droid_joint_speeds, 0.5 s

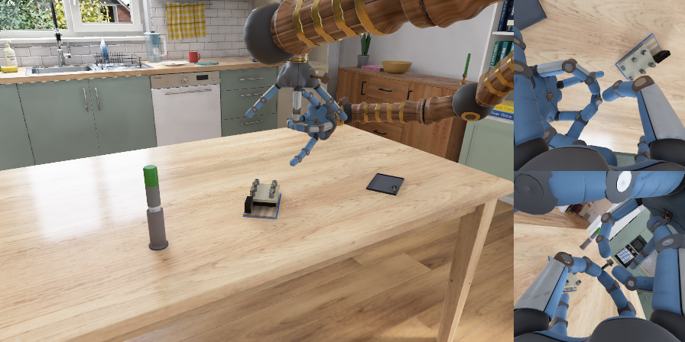R joints 48 47 -72 58 136 -83 -10, 743 -161 205, 0 100 0, 100 0 0, 0, tips 0 -9 162, 115 0 177, 0 9 162, -116 0 177. L joints -1 76 -78 64 72 -94 13, 743 -163 227, 0 0 -100, -65 76 0, 22, tips 0 21 163, 146 0 157, 0 -21 163, -146 0 158. Torso joints 384. Base. Camera 19 726 524, 66 -65 -38, -70 -71 0

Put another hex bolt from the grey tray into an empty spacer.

[0.00, 0.00, 0.00, 0.00, 0.00, 0.00, 0.00, 1.00, 0.000, 0.000, 0.000, 0.000, 0.000, 0.000, 0.000, 0.000, 0.000, 0.000, 0.000, 0.000, 0.00, 0.00, 0.00, 0.00, 0.00, 0.00, 0.00, 0.97, 0.000, -0.017, 0.000, 0.000, 0.000, 0.000, 0.000, 0.016, 0.000, 0.000, 0.000, 0.000, 0.000, 0.000, 0.000, 0.000]
